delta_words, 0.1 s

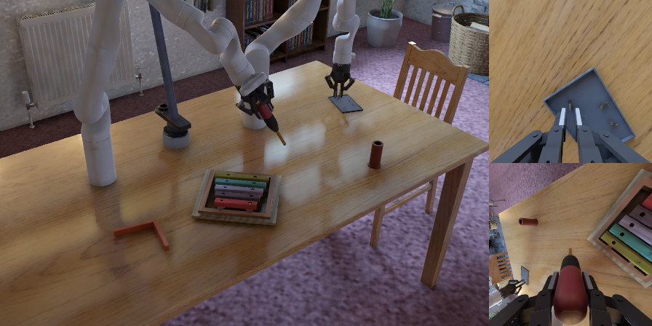R 74 851 1602, 44 87 23, -76 50 -41, 35. L 419 1085 2205, 0 100 0, 96 0 -30, 12. Camera 1126, 1 55 84, 100 -2 0

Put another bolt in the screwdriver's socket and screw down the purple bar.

R up 1 tipaway 0 close 35 L left 1 down 8 near 1 tipaway 0
